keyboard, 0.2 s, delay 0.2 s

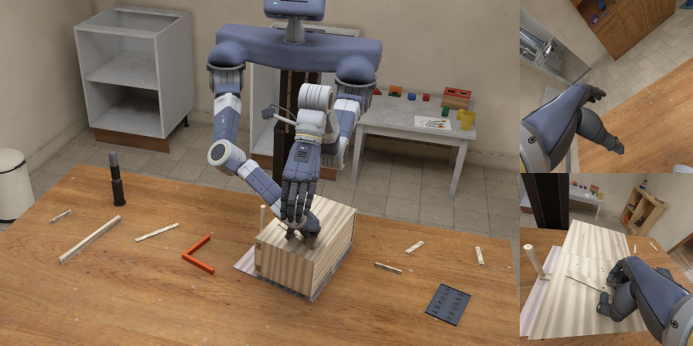R 134 1062 1326, -17 96 22, 79 0 61, 12, tips 17 28 107, 17 66 108, 7 44 74, -10 40 66, -21 40 60. L 88 728 1032, 0 100 0, 28 0 96, 96, tips 15 12 123, 21 -106 124, 4 -106 125, -13 -107 122, -28 -104 102. Base. Camera 1230, 1 53 85, 100 -2 0

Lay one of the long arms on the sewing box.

R> a1 f2 w1 x1
